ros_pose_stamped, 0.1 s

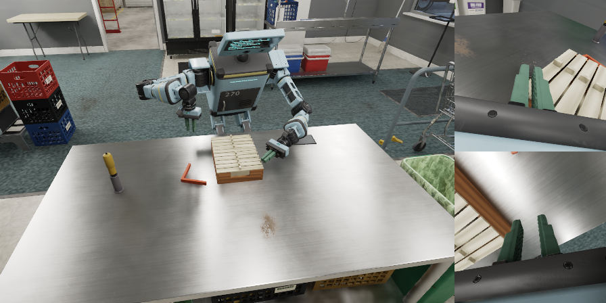R 410 -370 939, 1 -1 -100, -49 -87 1, 22. L 691 -57 878, 46 -87 -18, -89 -47 0, 6. Base. Camera 1619 -505 1681, -77 21 -60, 27 96 0
right_pose: {position: {x: 0.4096, y: -0.3698, z: 0.9392}, orientation: {x: 0.968, y: -0.252, z: 0.007, w: 0.004}}
right_gripper: {position: 0.0218}
left_pose: {position: {x: 0.6907, y: -0.0571, z: 0.8781}, orientation: {x: 0.659, y: -0.397, z: 0.546, w: 0.332}}
left_gripper: {position: 0.0061}
base: {forward: 0.0000, left: 0.0000, turn_left: 0.000}

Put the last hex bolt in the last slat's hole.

right_pose: {position: {x: 0.4091, y: -0.3695, z: 0.9393}, orientation: {x: 0.968, y: -0.252, z: 0.007, w: 0.004}}
left_pose: {position: {x: 0.6897, y: -0.0603, z: 0.8655}, orientation: {x: 0.659, y: -0.397, z: 0.547, w: 0.330}}
left_gripper: {position: 0.0002}
base: {forward: 0.0001, left: 0.0000, turn_left: 0.000}
